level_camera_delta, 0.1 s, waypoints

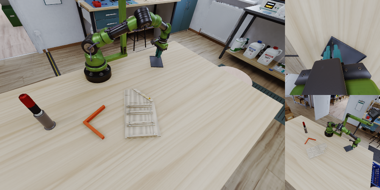R 170 556 939, -7 99 9, 66 11 -75, 12. Camera 584, 6 74 67, 100 -8 0

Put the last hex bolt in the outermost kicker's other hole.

R501512499502505502500
